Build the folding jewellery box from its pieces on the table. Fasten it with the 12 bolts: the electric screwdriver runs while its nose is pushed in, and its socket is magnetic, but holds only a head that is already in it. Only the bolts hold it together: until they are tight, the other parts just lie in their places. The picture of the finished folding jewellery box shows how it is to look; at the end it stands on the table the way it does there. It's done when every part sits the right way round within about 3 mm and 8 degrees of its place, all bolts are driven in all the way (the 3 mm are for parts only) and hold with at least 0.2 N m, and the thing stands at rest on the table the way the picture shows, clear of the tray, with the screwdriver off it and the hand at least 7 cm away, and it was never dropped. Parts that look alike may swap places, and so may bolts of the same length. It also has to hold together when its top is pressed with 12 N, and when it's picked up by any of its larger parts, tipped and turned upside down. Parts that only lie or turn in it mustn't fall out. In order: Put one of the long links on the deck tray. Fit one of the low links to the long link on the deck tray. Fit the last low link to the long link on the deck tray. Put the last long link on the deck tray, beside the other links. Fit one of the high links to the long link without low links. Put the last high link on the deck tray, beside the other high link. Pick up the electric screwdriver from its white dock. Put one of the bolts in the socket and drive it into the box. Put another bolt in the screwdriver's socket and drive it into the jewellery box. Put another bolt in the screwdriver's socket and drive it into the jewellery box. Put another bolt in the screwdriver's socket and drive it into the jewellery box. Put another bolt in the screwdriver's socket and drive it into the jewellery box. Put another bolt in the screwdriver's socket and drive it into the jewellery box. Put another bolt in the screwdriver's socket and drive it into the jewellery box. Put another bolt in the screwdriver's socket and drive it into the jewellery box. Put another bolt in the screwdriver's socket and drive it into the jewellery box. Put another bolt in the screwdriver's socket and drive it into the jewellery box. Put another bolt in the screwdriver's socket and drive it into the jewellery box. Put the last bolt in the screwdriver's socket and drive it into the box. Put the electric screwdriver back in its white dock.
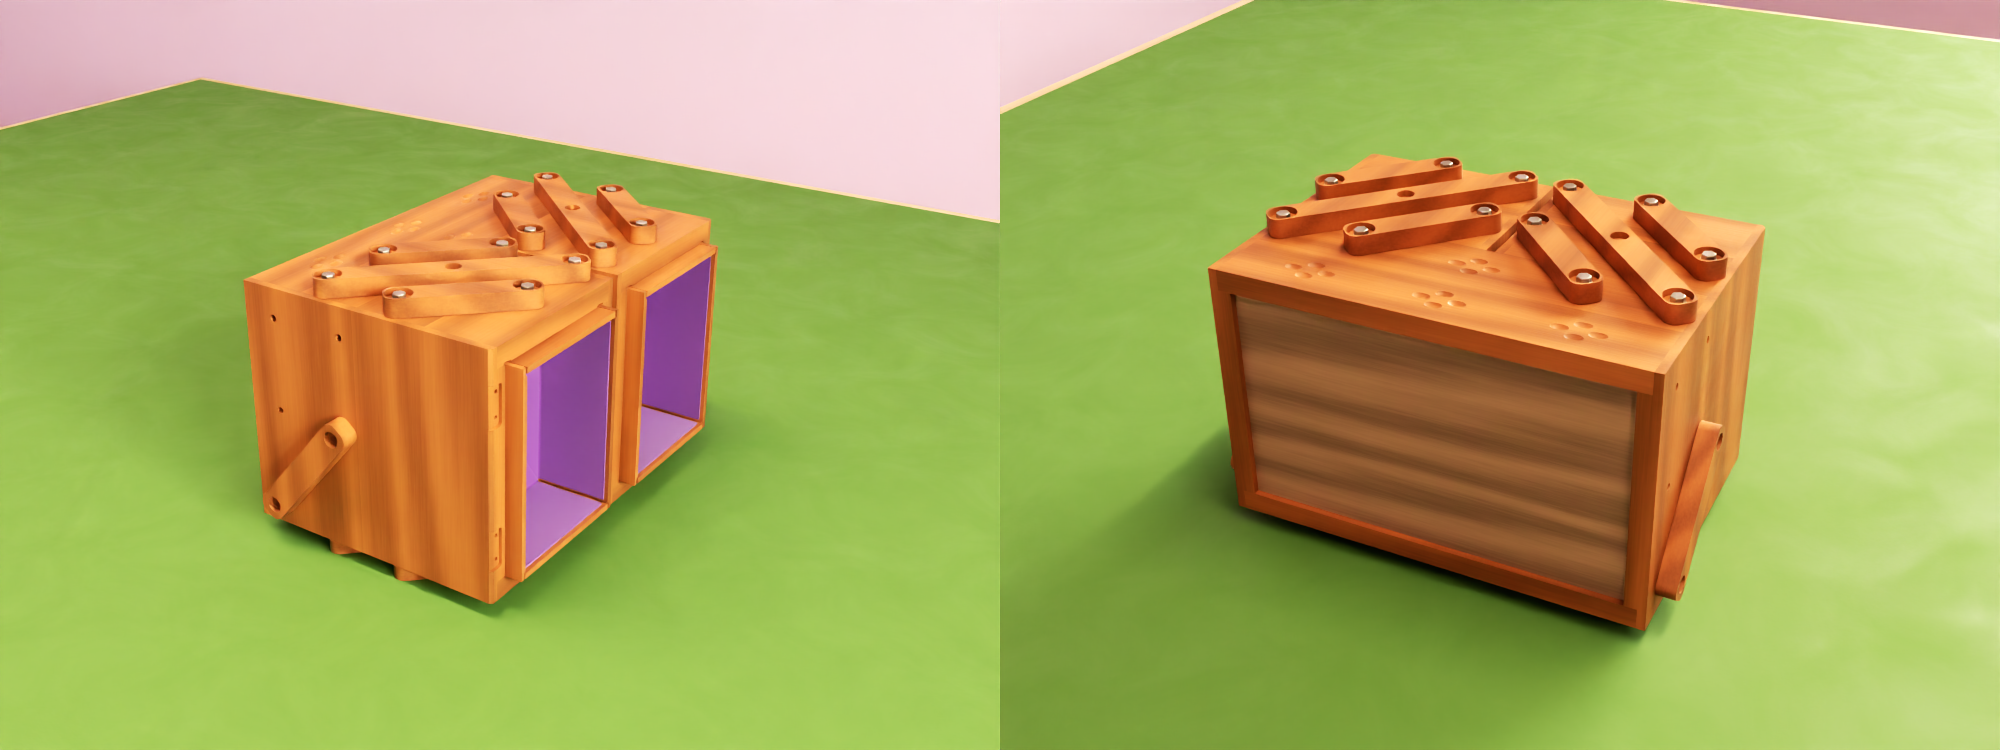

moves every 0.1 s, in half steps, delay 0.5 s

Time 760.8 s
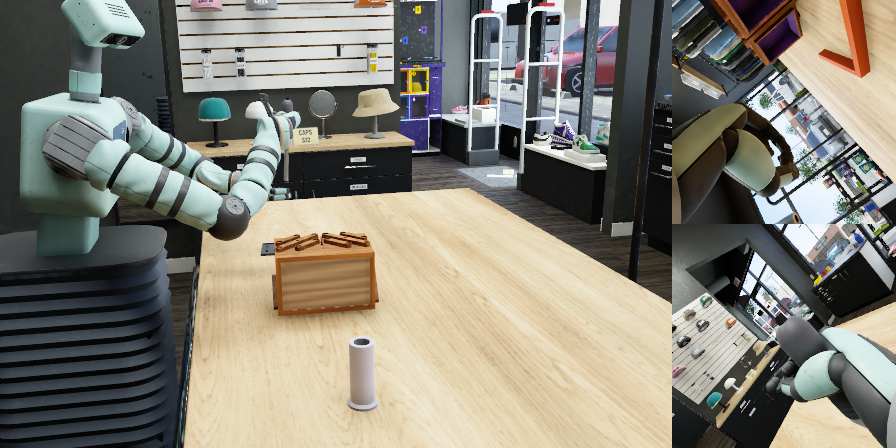C516 R462543672453492588588500547000t511545599i517527597m505536564e441585563 L469592653582516555445500583000t514466590i516456592m506464558e399587718

R505514481500510500500e488516488
R500510488500504500500
hold
hold
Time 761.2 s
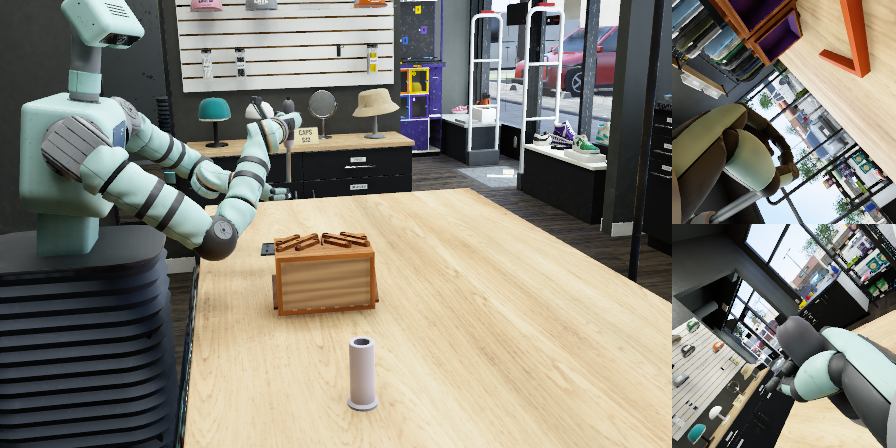C516 R466543664468489594595500532000t511545599i517527597m505536564e435593560 L469592653582516555445500583000t514466590i516456592m506464558e399587718

hold
R498496498
hold
hold
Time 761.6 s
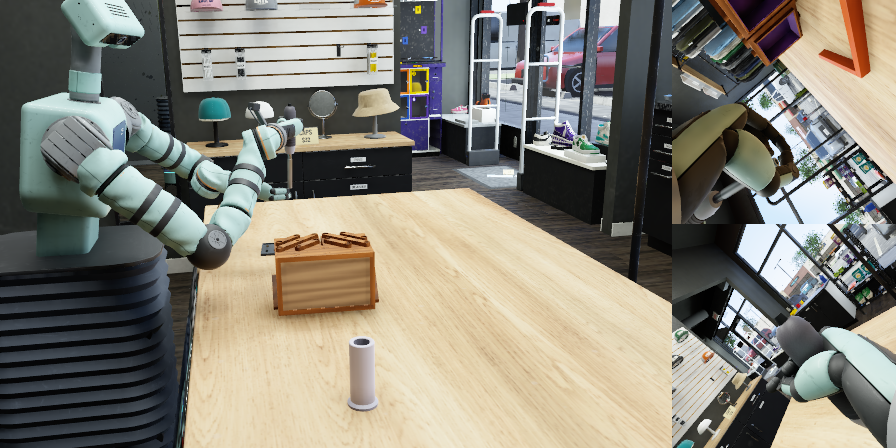C516 R467546661473489596596500527000t511545599i517527597m505536564e433596558 L469592653582516555445500583000t514466590i516456592m506464558e399587718

hold
hold
hold
hold
Rt508514492
hold
hold
Rt508513494
hold
hold
Rt509514493
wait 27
Li500501499
hold
hold
hold
hold
hold
hold
hold
hold
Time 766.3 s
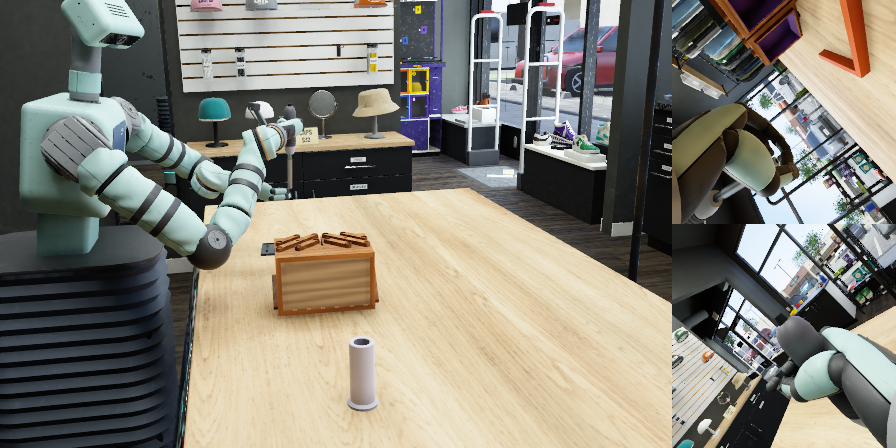C516 R467546661473489596596500527000t511545598i517527597m505536564e433596558 L469592653582516555445500583000t514466590i516456592m506464558e399587718

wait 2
R496498501498504500500
R492498501498508500500e493506509
hold
R496496501500502500500e505496495
hold
R498500498
hold
R496500499 L498496498
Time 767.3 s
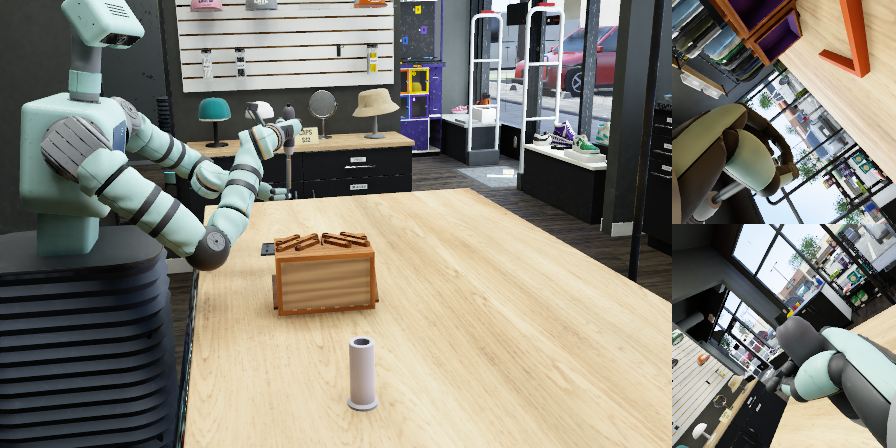C516 R467546661476490597597501524000t511545598i517527597m505536564e432597559 L469592653582516555445500583000t514466590i516456592m506464558e399587718

hold
R498498498
R498498500
R496498501
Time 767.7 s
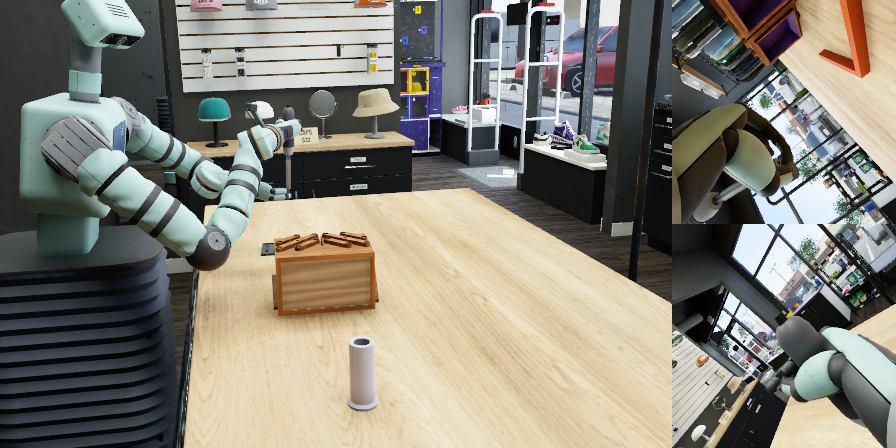C516 R467547662477489597597501524000t511545598i517527597m505536564e432597559 L469592653582516555445500583000t514466590i516456592m506464558e399587718

R494496499
R493496497
R495496495
R495498495i502490492 L498496498
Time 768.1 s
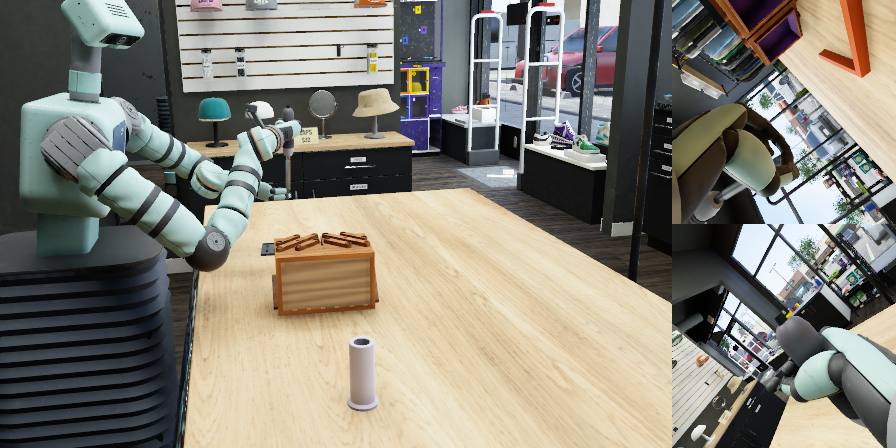C516 R467547662477489597597501524000t511545598i517527597m505536564e432597559 L469592653582516555445500583000t514466590i516456592m506464558e399587718

R497498494
R499498496i502490493
R500496498500498498500i502491494
R500496500500494498500
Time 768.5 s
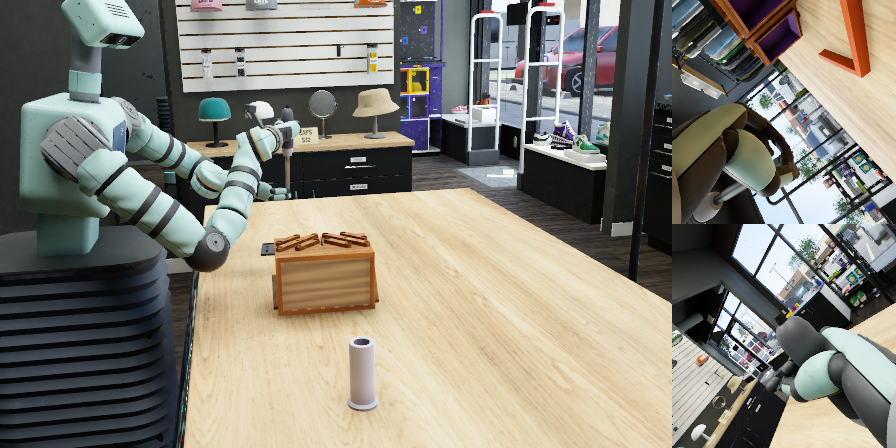C516 R466548662477489597597501524000t511545598i517527597m505536564e432597559 L469592653582516555445500583000t515466590i516456592m506464558e399587718

R496496499500492498500i502490493
R491496497501492496500
R489496496503500493500
R487496494503510493500e479520511
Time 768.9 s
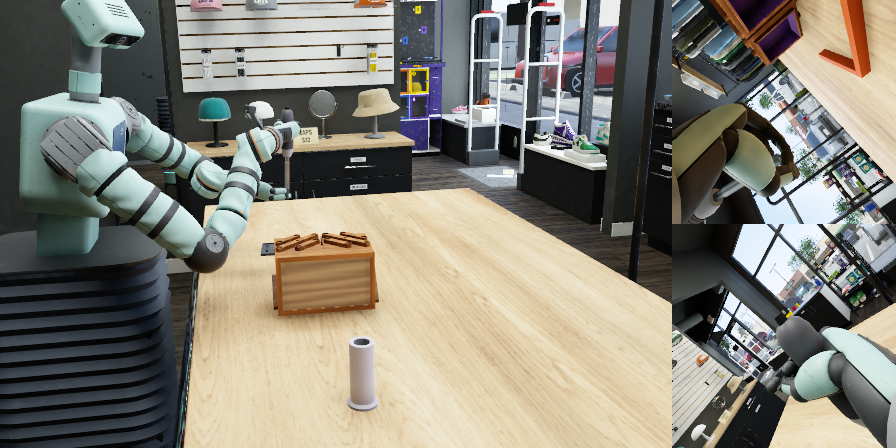C516 R466548661476489596597501524000t511545598i517527597m505536564e432597558 L469592653582516555445500583000t515466590i516456592m506464558e399587718

R489496494501516496500e474524516
R493496495503518495500e476522516
R493496495503512495500
R493498495501500496500
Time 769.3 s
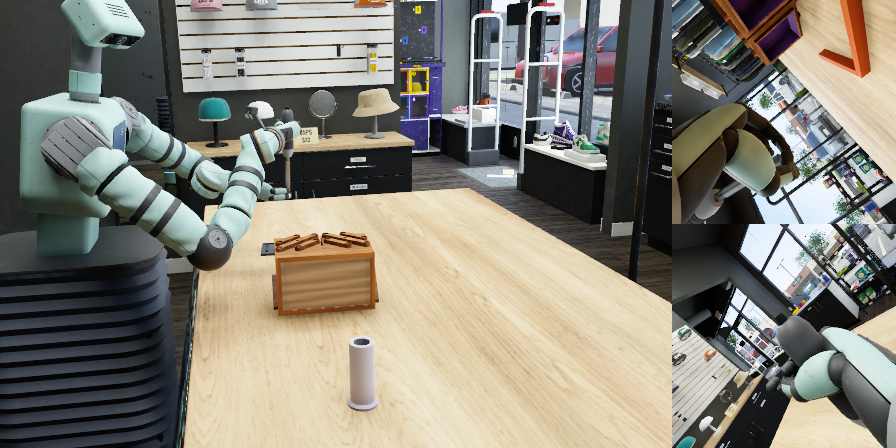C516 R465548661472489595596498528000t511545598i517527597m505536564e433596556 L469592653582516555445500583000t515466590i516456592m506464558e399587718

R491498497501492494500
R491496497501490496500
R493496497500494498500
hold
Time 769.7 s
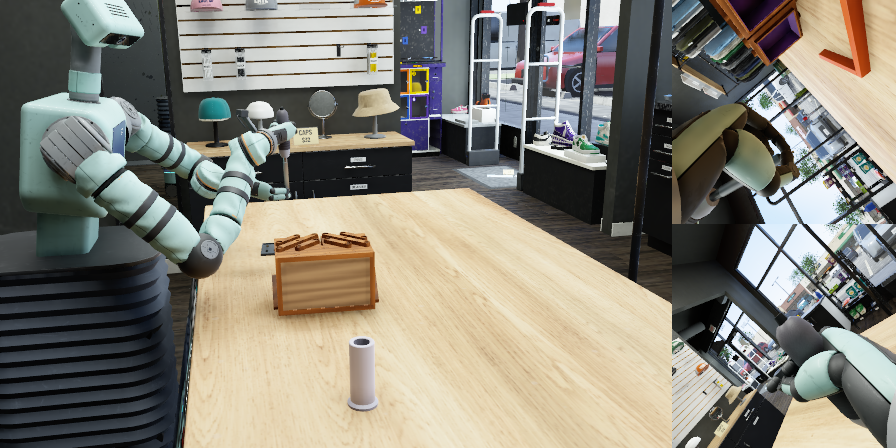C516 R464548660483487598598494517000t511545598i517527597m505536564e428601559 L469592653582516555445500583000t515466590i516456592m506464558e399587718

R498494498
R498492498
R498490498
R497486496
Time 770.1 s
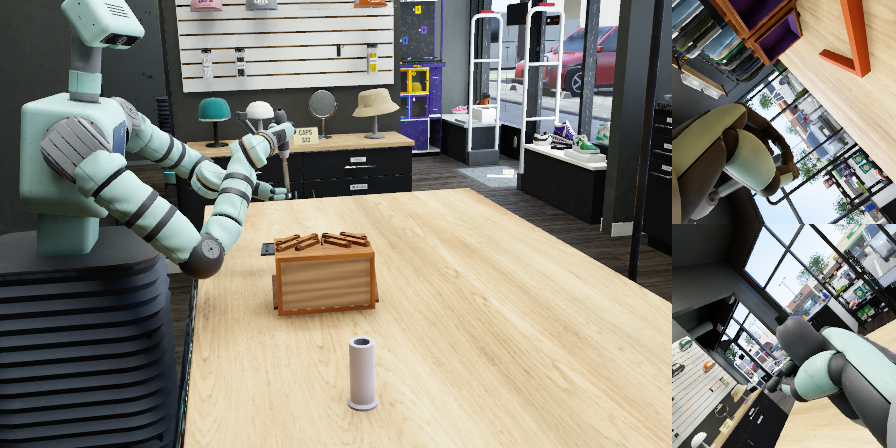C516 R463548660477487597597491522000t511545598i517527597m505536564e430600556 L469592652582516555445500583000t515466590i516455592m506464558e399587718

R497484496
R497482496
R498482498e514486496
R498484498 Li500502499
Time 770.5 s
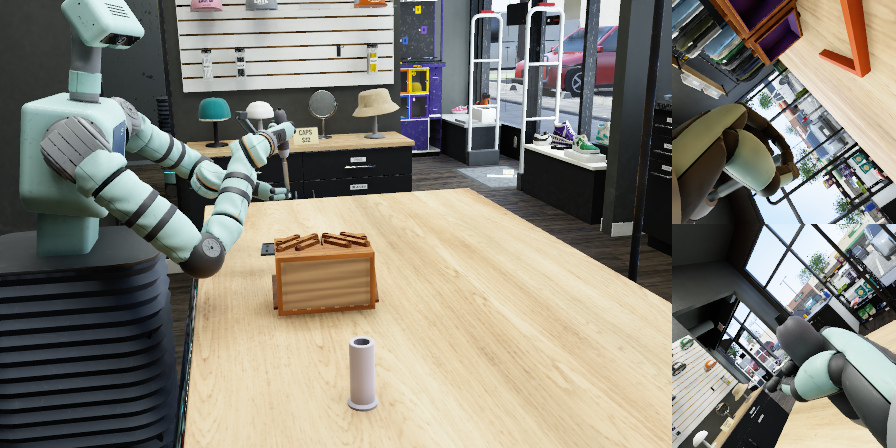C516 R463548660477487596597491522000t511545598i517527597m505536564e430599556 L469592653582516555445500583000t514466590i516455592m506464558e399587718

R497488496
hold
R498496498
hold
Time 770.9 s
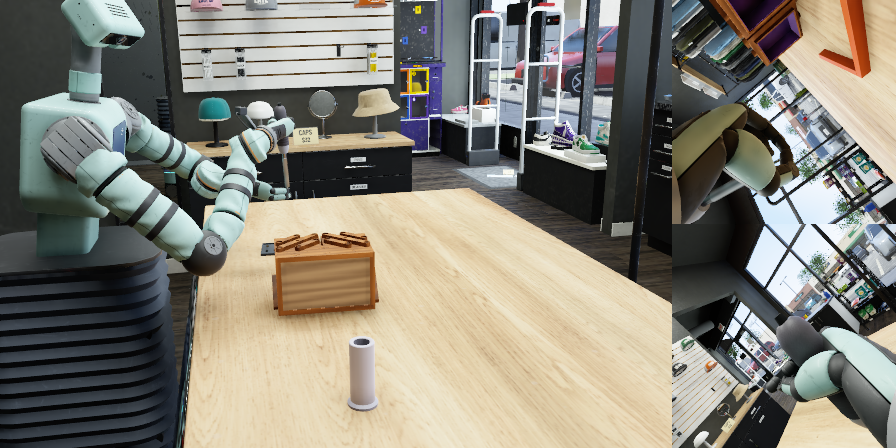C516 R463544659477487596597491522000t511545598i517527597m505536564e432597556 L469592653582516555445500583000t515465590i516456592m506464558e399587718

hold
hold
hold
hold
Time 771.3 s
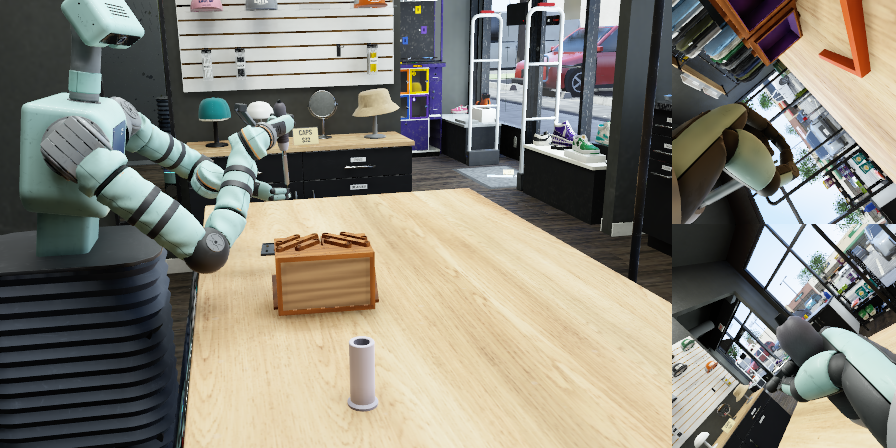C516 R463543659477487596597491522000t511545598i517527597m505536564e433597556 L469592653582516555445500583000t515465590i516456591m506464558e399587718

hold
hold
hold
hold
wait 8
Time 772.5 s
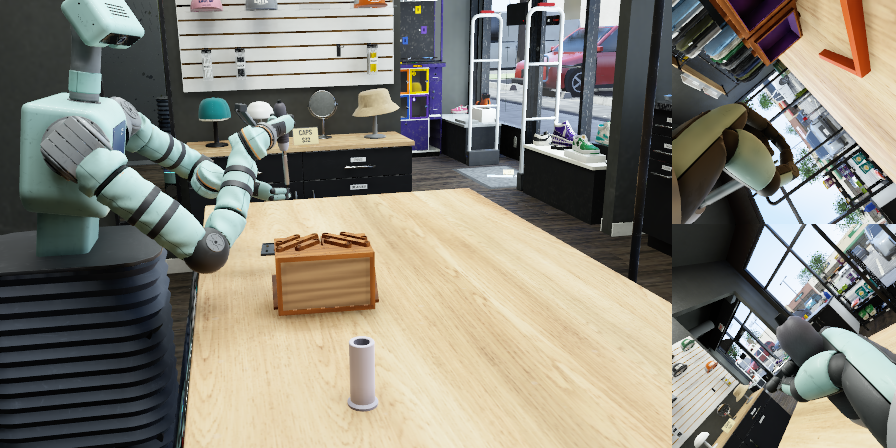C516 R463543659477487596597491522000t511545598i517527597m505536564e433597556 L469592653582516555445500583000t515465590i516456591m506464558e399587718

hold
hold
hold
hold
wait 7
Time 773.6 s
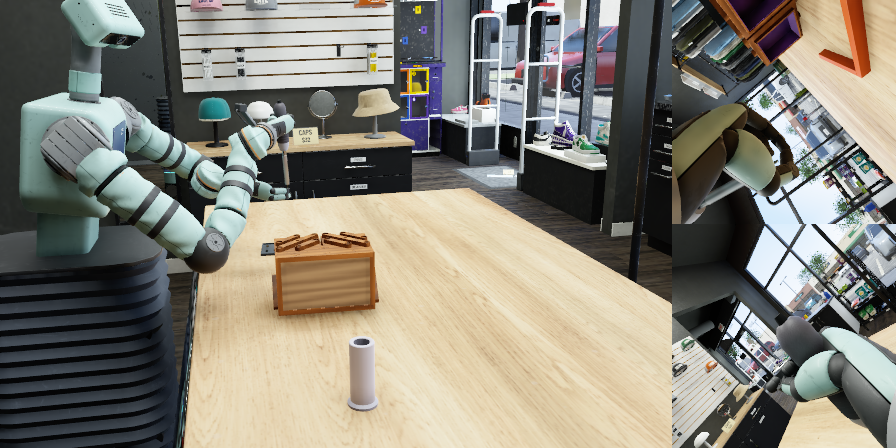C516 R463543659477487596597491522000t511545598i517527597m505536564e433597556 L469592653582516555445500583000t515465590i516456591m506464558e399587718

hold
hold
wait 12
Ri503489492
hold
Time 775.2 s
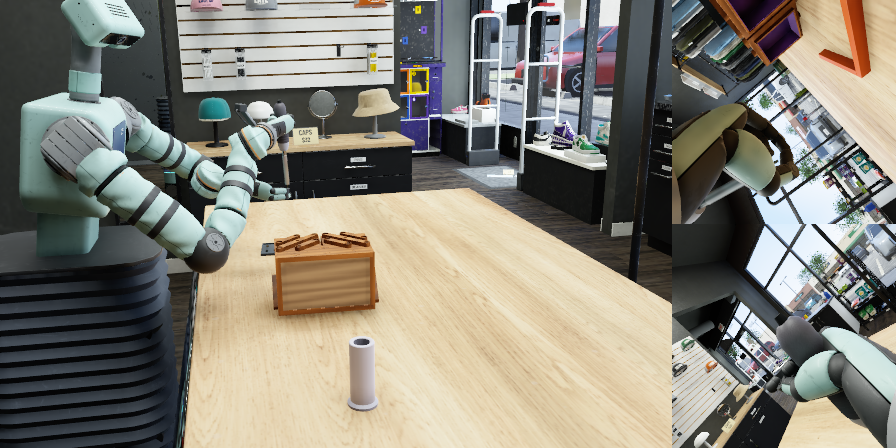C516 R463543659477487596597491522000t511545598i517527597m505536564e433597556 L469592653582516555445500583000t515465590i516456591m506464558e399587718

hold
Ri502490493
hold
hold
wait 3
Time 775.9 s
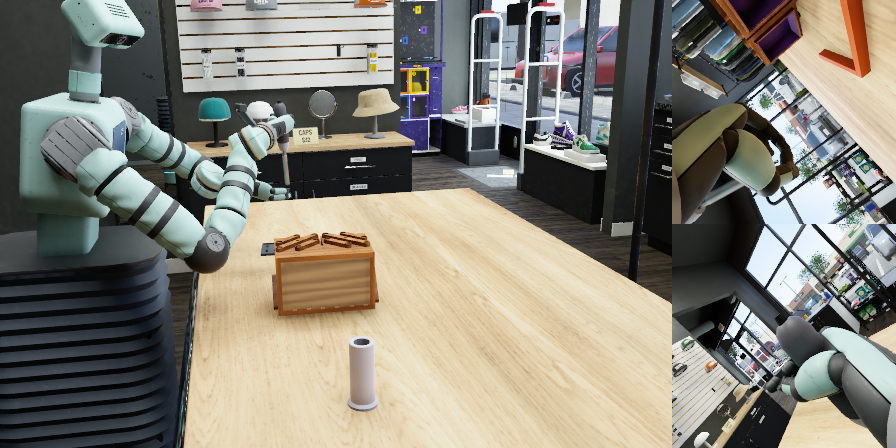C516 R463543659477487596597491522000t511545598i517527597m505536564e433597556 L469592653582516555445500583000t515465590i516456591m506464558e399587718

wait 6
Ri502489492
hold
hold
hold
hold
hold
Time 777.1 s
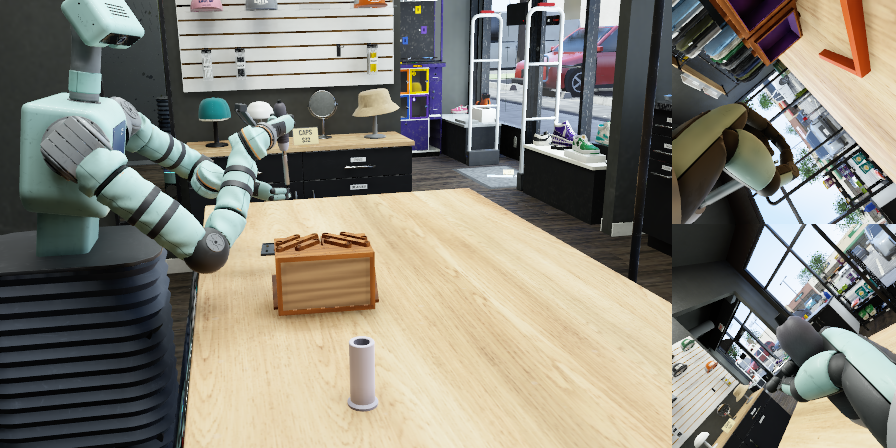C516 R463543659477487596597491522000t511545598i517527597m505536564e433597556 L469592653582516555445500583000t515465590i516456591m506464558e399587718

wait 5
R498492498 L496498501498498500500t501496498i501505497
R495480497 L495500505492494503500t501490494i502510493m500500499
R498472486500502500500 L491500509486490504500t502489493i503511492m500500498
R509478466498508500500 L486504514479486507500t503484489i504516488m500500497
R520490446496514503500 L483508519473484510500t503485490i503514489m500500498
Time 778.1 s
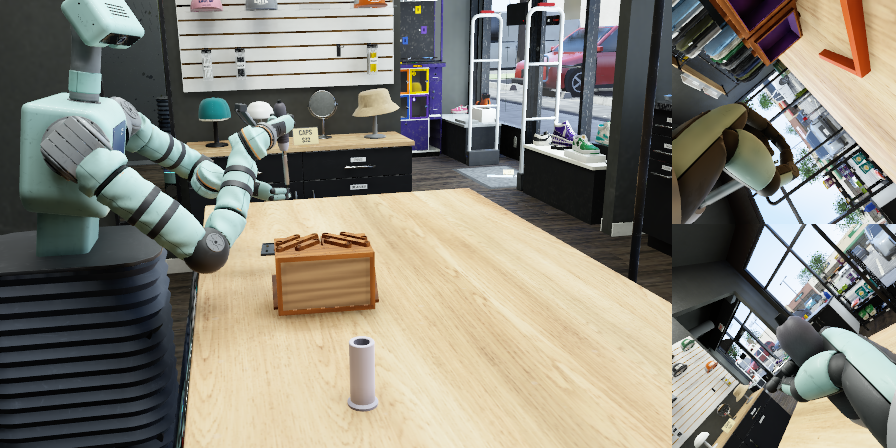C516 R463543659477487596597491522000t511545598i517527597m505536564e433597556 L469592653582516555445500583000t515465590i516456591m506464558e399587718

R528504433494518503500 L483510519471482510500t502491494i502508494m500500501
R534510426494522503500 L483512519471480510500t500500499i500499499m500499503
R533514424494522503500 L485514518471480510500t500504501i499494501m500500504e478524489
R533514424495522505500 L487514518472482512500t500505501m500500502
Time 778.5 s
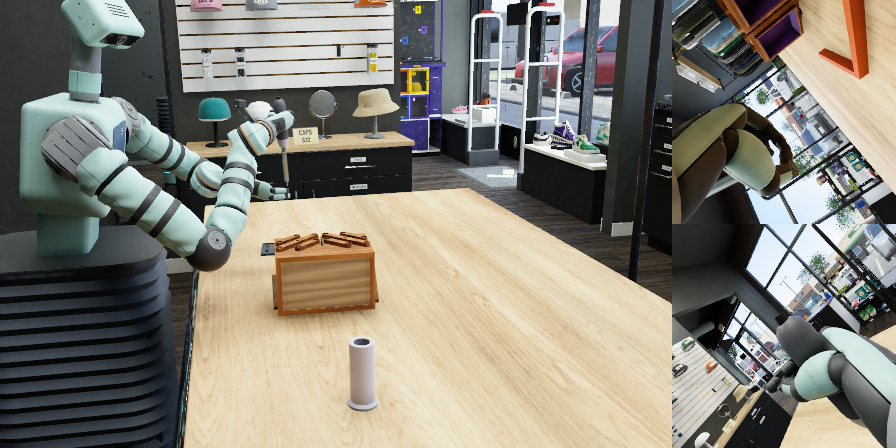C516 R463540657478487597597491521000t511545598i517527597m505536564e434596555 L468593655578523558440505580000t515464589i516458591m506464557e396590717

R535514424494522503500e481510454 L488516516472482512500m500500502
R535516422494522503500 L490518516471480510500i500498500m500500502
R533518422494522503500e479508453 L490520514472480512500
R531520423494522503500 L490522514472480512500t500501500m499500502
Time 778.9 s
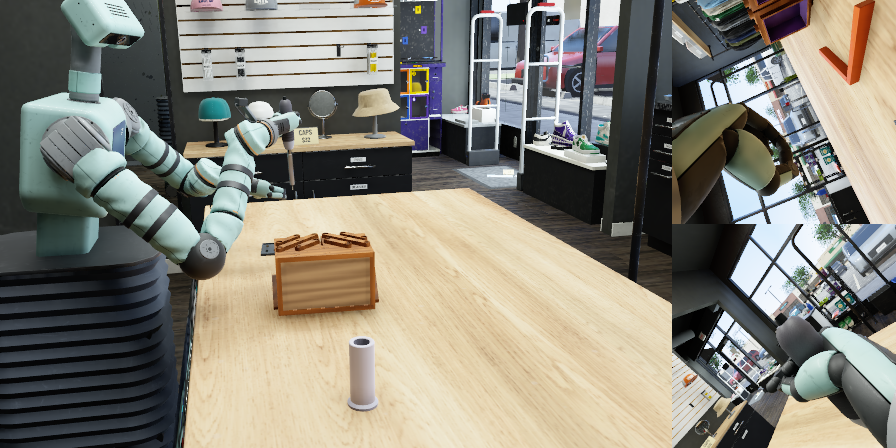C516 R471542642493490599600494506000t511545598i517527597m505536564e430599546 L464596659567543560429516568000t515465589i516457591m506463558e390596715

R531520423494524503500 L492522513472482512500
R530518429494522503500e478504463 L492522513472482512500m500500501
R527516437496518501500 L492524513472480512500
R521516448496514501500 L494526513472480512500
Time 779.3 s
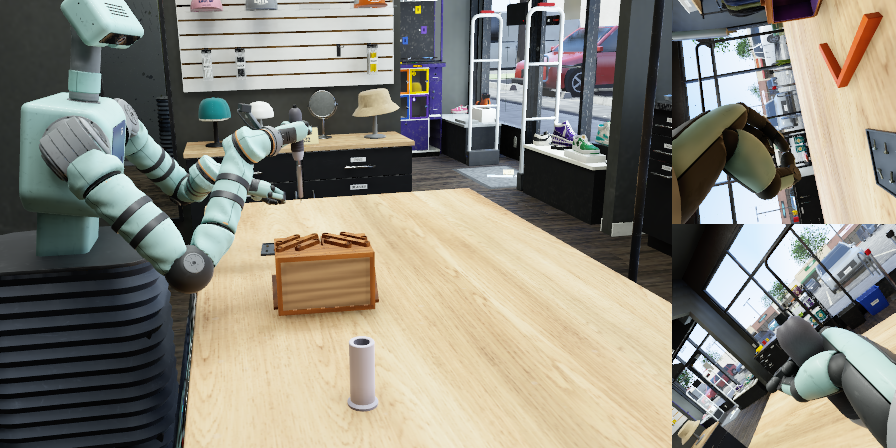C516 R479546625510494599599497490000t511545598i517527597m505536564e425601536 L462601663554562557418522553000t515469590i515452592m506463561e385602712

R512518472496508501500 L494528513472482512500
R503516491498504500500 L494528513472482512500
R498508500 L494530513472480512500e486512488
L494532511473480512500
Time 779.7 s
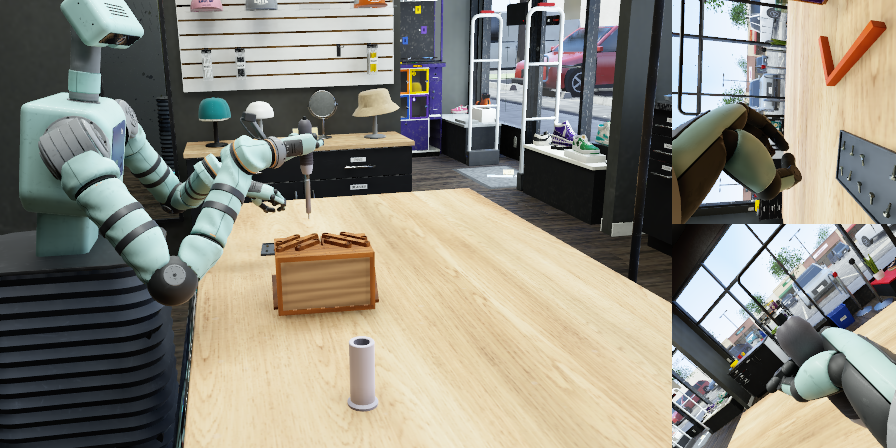C516 R487551609526498597597499474000t511545598i517527597m505536564e420603527 L460608666539579548409524535000t515470590i516451592m505464562e380607707

L494532511474482514500
L494534511472482514500
L494534511472482512500
L496532511473482512500
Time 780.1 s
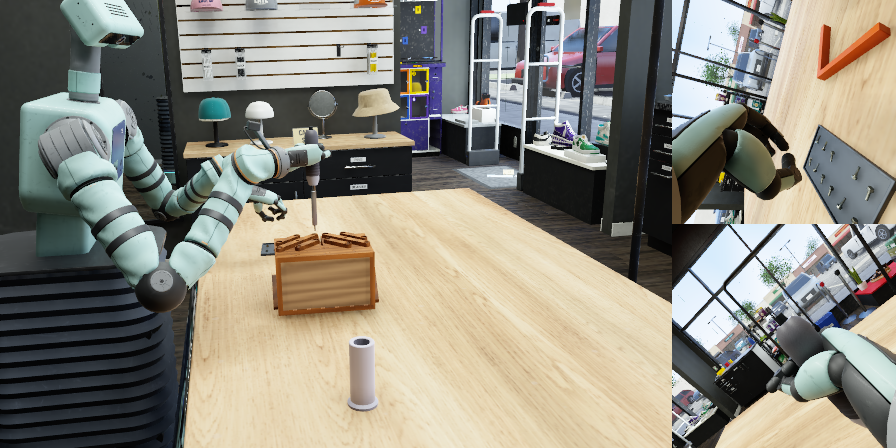C516 R490556604531500595595498469000t511545598i517527597m505536564e417604526 L458615668524591533403520517000t515470590i516451592m505464562e375610704

L495528509475484512500
L495522507479486509500
L495516507487490506500
L497508505492494503500
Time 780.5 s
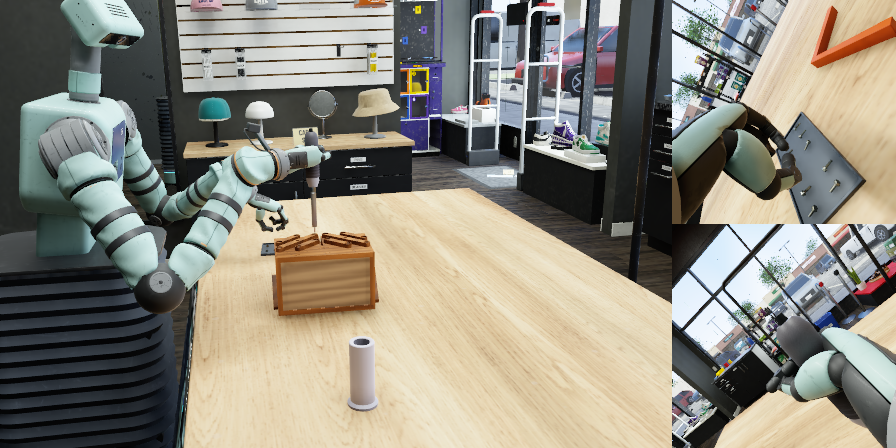C516 R490556604531500595595498469000t511545598i517527597m505536564e417604526 L457624670511598515401511499000t515470590i516451592m505464562e371613701

hold
L498498500
hold
hold
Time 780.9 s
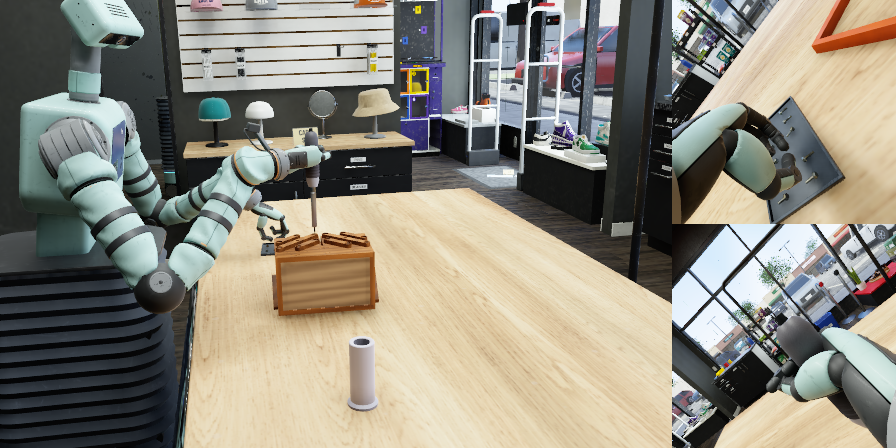C516 R490556604531500595595498469000t511545598i517527597m505536564e417604526 L456630672502600498401501486000t515470590i516451592m505464562e369614699

hold
hold
hold
hold
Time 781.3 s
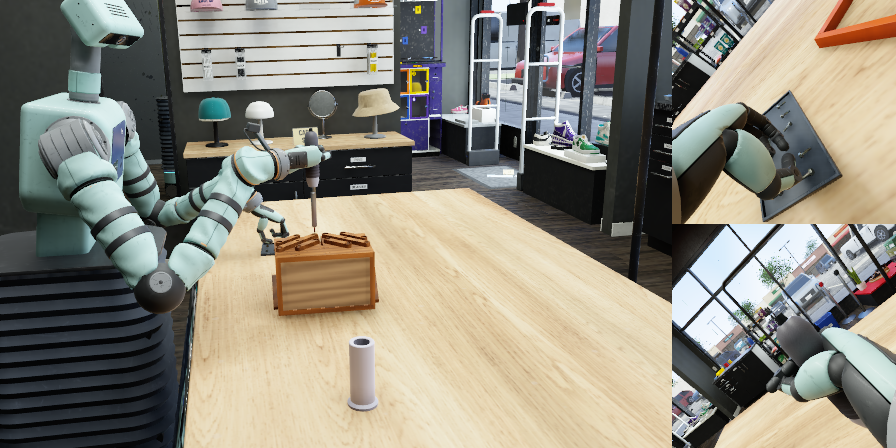C516 R490556604531500595595498469000t511545598i517527597m505536564e417604526 L456631672501600496401500484000t515470590i516451592m505464562e369615699

hold
hold
hold
hold
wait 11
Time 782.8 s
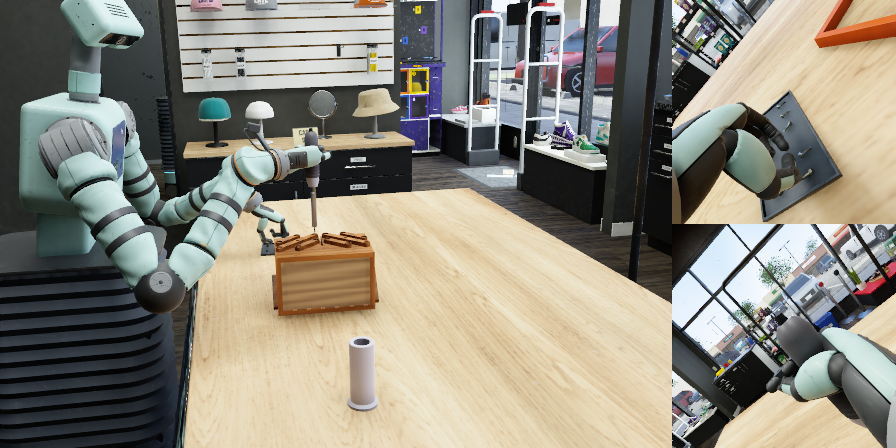C516 R490556604531500595595498469000t511545598i517527597m505536564e417604526 L456631672501600496401500484000t515470590i516451592m505464562e369614699

hold
hold
hold
hold
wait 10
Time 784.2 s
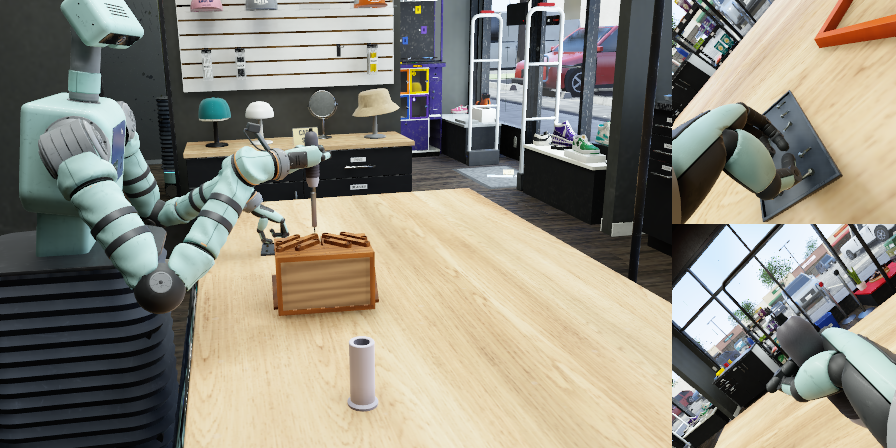C516 R490556604531500595595498469000t511545598i517527597m505536564e417604526 L456631672501600496401500484000t515470590i516451592m506464562e369614699

hold
hold
hold
hold
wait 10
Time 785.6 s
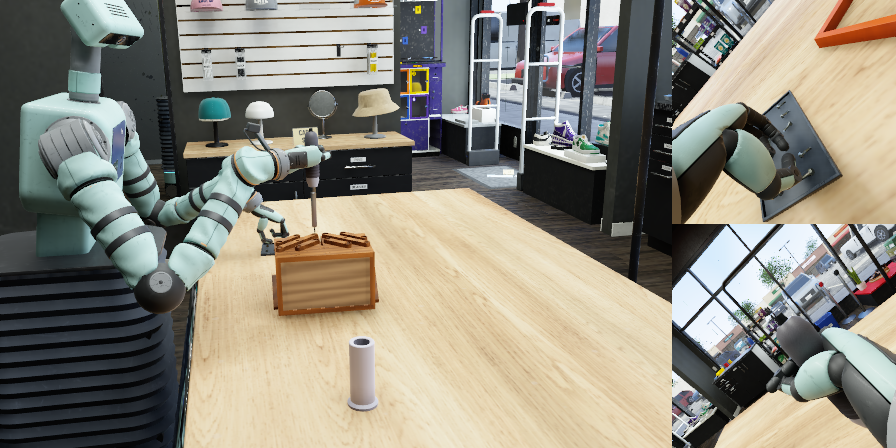C516 R490556604531500595595498469000t511545598i517527597m505536564e417604526 L456631672501600496401500484000t515470590i516451592m505464562e369614699

hold
hold
hold
hold
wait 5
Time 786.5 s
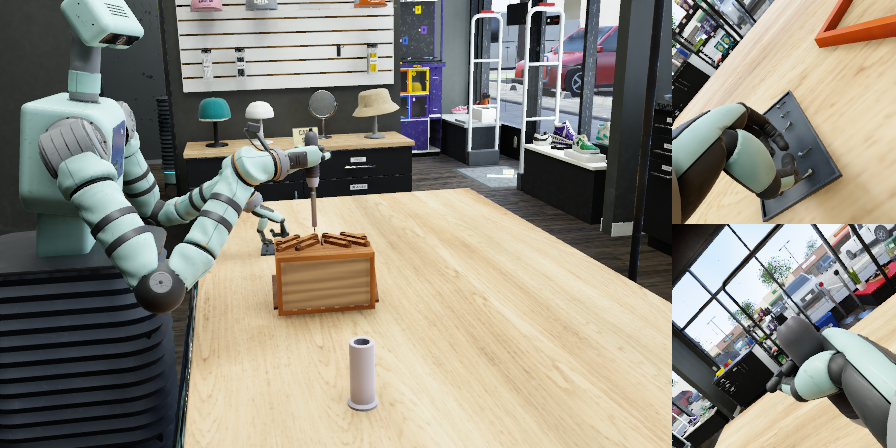C516 R490556604531500595595498469000t511545598i517527597m505536564e417604526 L456631672501600496401500484000t515470590i516451592m505464562e369614699

hold
hold
hold
hold
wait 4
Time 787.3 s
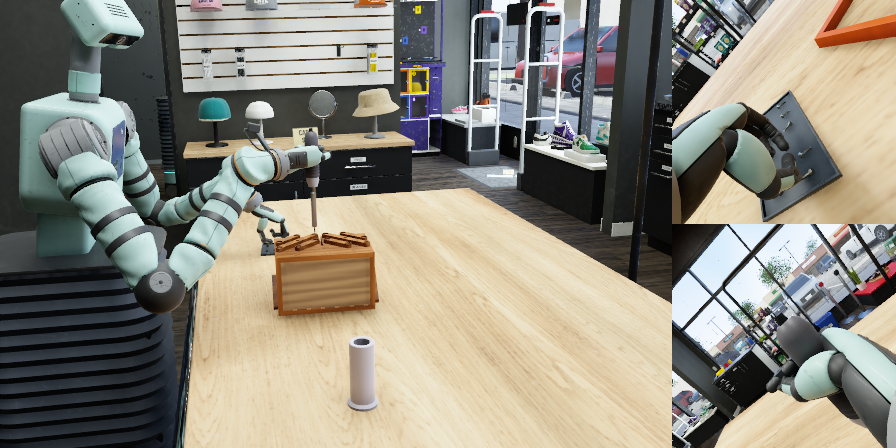C516 R490556604531500595595498469000t511545598i517527597m505536564e417604526 L456631672501600496401500484000t515470590i516451592m505464562e369614699

hold
Rt509513493
hold
R498498500
R498500500496500503500
R498502500
R498502500
R498502500
R498500500
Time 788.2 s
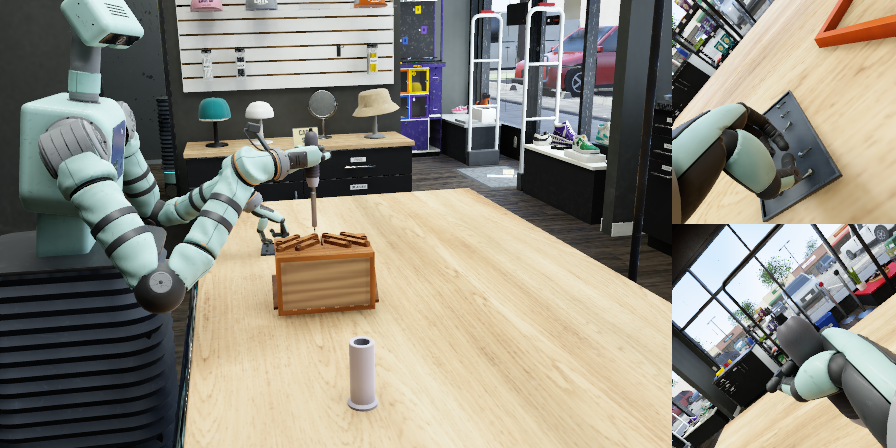C516 R490556604531500595595498469000t511545598i517527597m505536564e417604526 L456631672501600496401500484000t515470590i516451592m506464562e369614699

R498500500
R498502498
hold
hold
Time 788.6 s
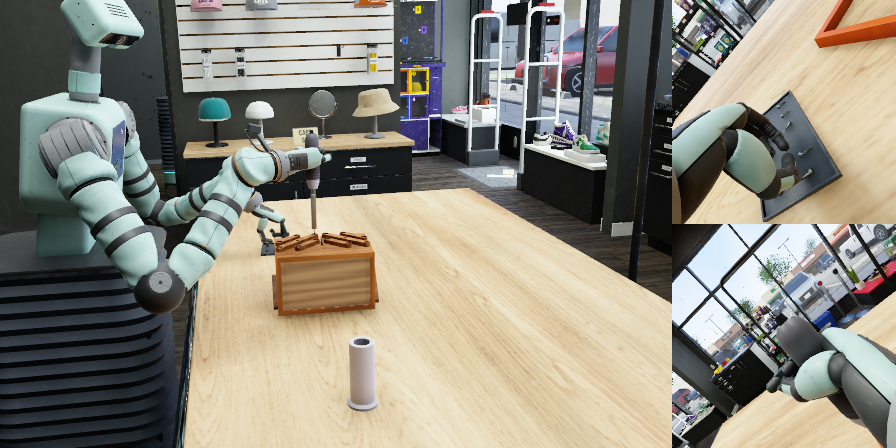C516 R490557604531501595595499469000t511545598i517527597m505536564e417604525 L456631672501600496401500484000t515470590i516451592m506464562e369614699

hold
hold
hold
hold
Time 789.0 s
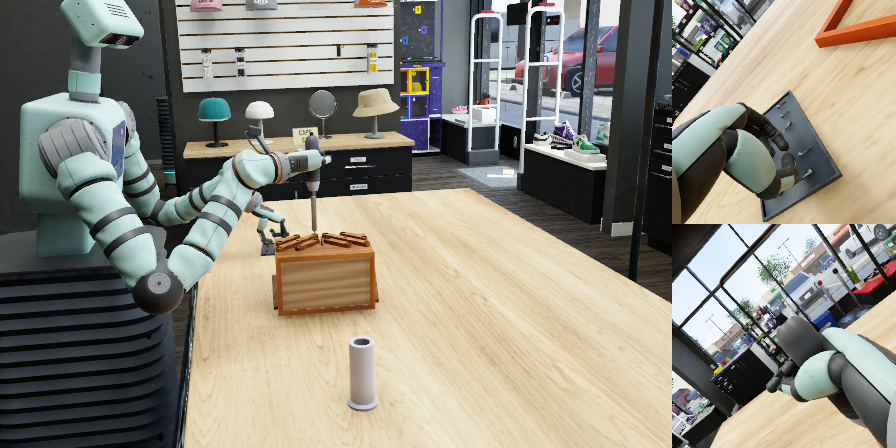C516 R490558604531501595595499469000t511545598i517527597m505536564e416605525 L456631672501600496401500484000t515470590i516451592m506464562e369614699

hold
hold
hold
hold
hold
hold
hold
hold
Rt508512494
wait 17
Ri503489492
hold
hold
Ri502489492
hold
R498498500
R498502500
R496504501
R496502501
R498502500
R498504500
R498506500
hold
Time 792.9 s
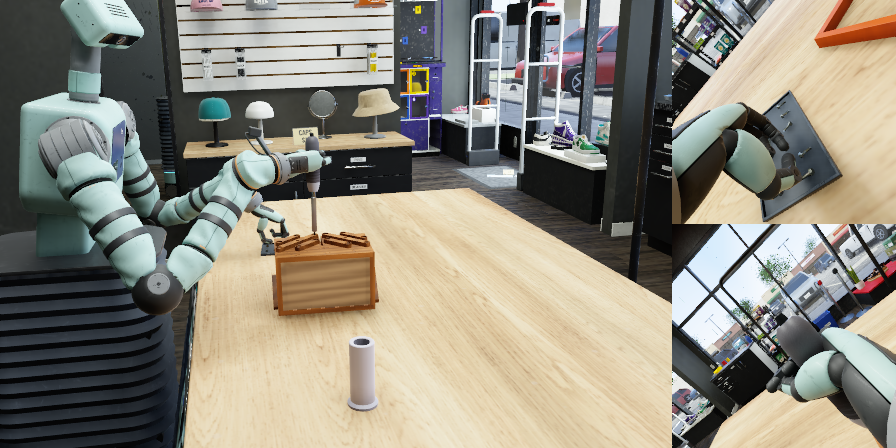C516 R490559604531501595595499469000t511545598i517527597m505536564e416605525 L456631672501600496401500484000t515470590i516451592m505464562e369614699

hold
R500502498
hold
hold
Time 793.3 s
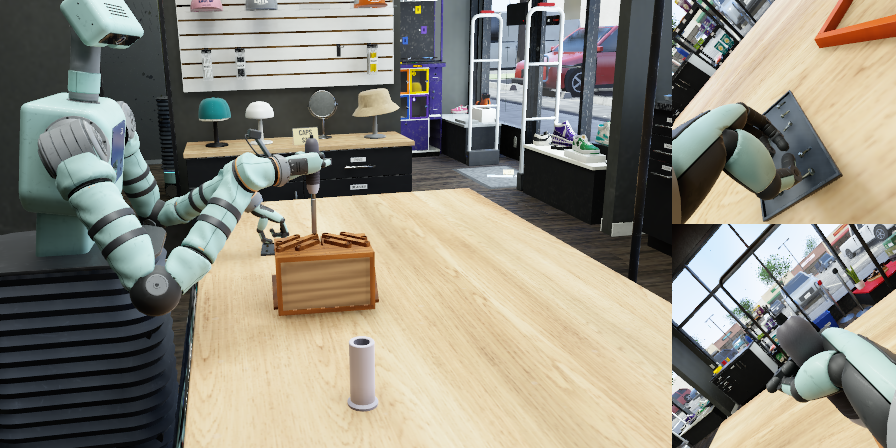C516 R490560604531501595595499469000t511545598i517527597m505536564e415605525 L456631672501600496401500484000t515470590i516451592m505464562e369614699

R498504500
hold
R500502498
hold
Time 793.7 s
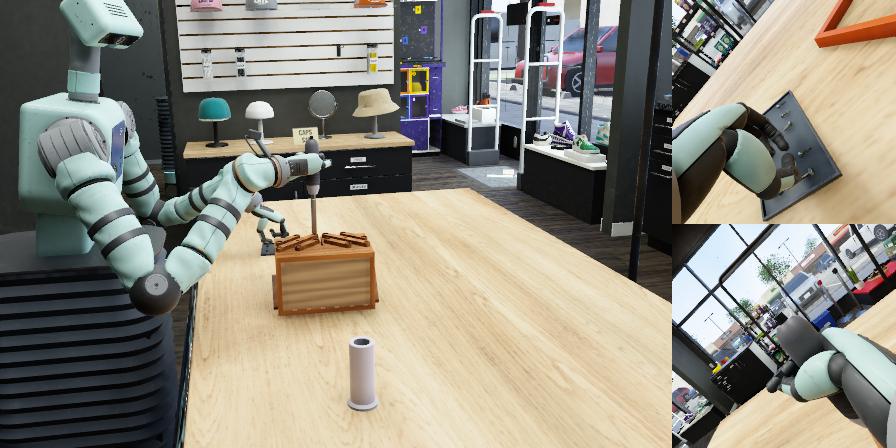C516 R490560604531502595595499469000t511545598i517527597m505536564e415605525 L456631672501600496401500484000t515470590i516451592m505464562e369614699

hold
R498502500
hold
hold
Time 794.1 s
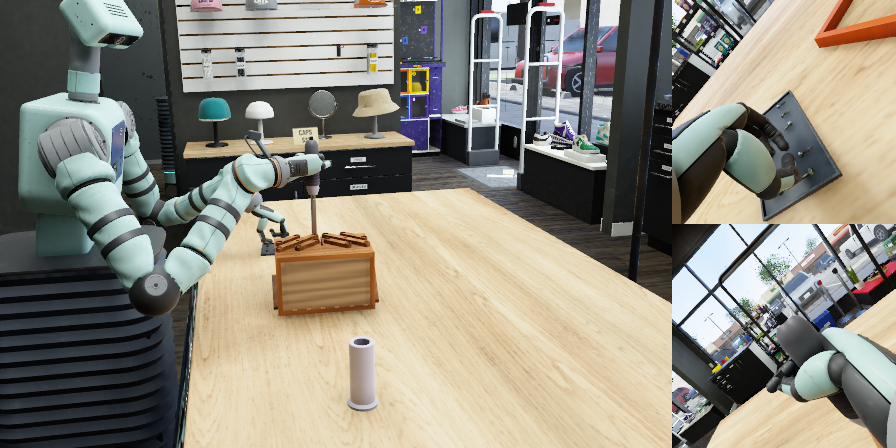C516 R490561604531502595595499469000t511545598i517527597m505536564e415605525 L456631672501600496401500484000t515470590i516451592m506464562e369614699

R500502498
R500504498
hold
hold
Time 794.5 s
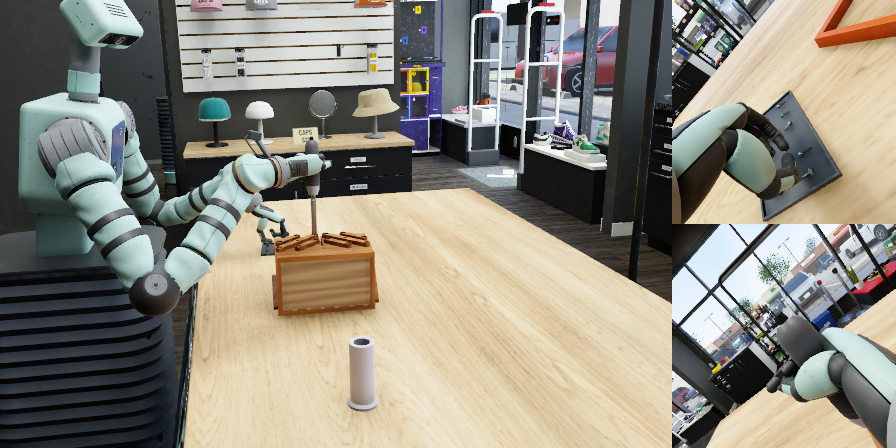C516 R490561604531502595595499469000t511545598i517527597m505536564e415605525 L456631672501600496401500484000t515470590i516451592m505464562e369614699

hold
hold
hold
R498502500
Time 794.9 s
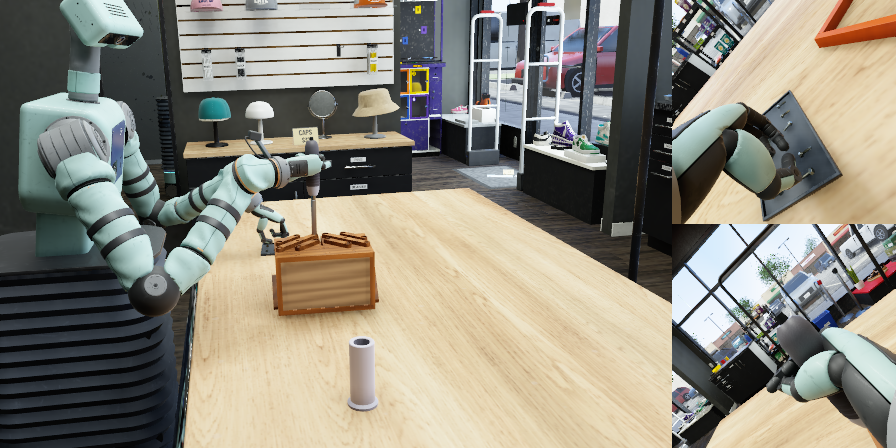C516 R490561604531502595595499469000t511545598i517527597m505536564e415605525 L456631672501600496401500484000t515470590i516451592m505464562e369614699

hold
hold
hold
R500504498
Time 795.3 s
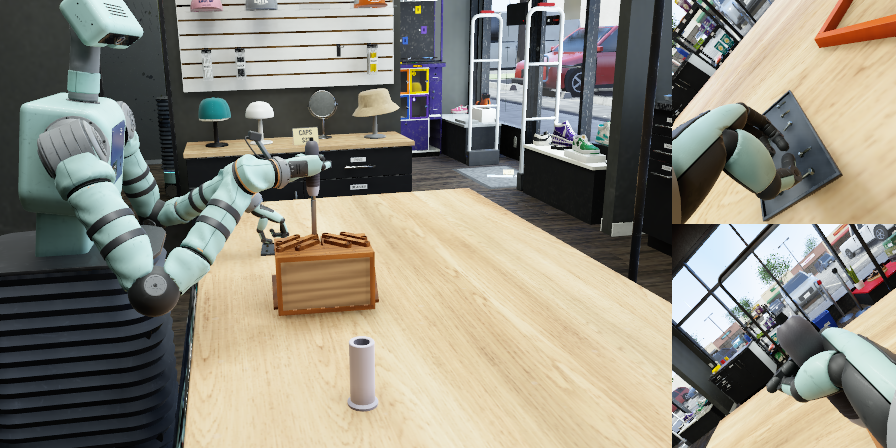C516 R490561604531502595595499469000t511545598i517527597m505536564e415605525 L456631672501600496401500484000t515470590i516451592m505464562e369614699

hold
hold
hold
hold
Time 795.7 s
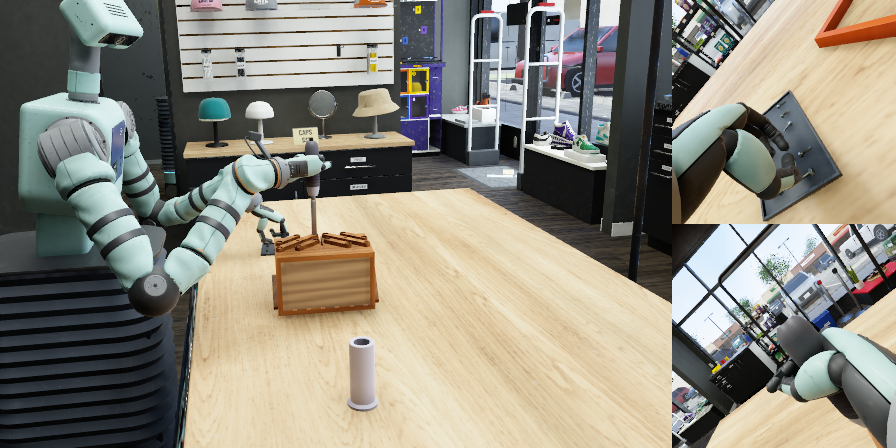C516 R490561604531502595595499469000t511545598i517527597m505536564e415606525 L456631672501600496401500484000t515470590i516451592m506464562e369614699

R498502500
hold
hold
hold
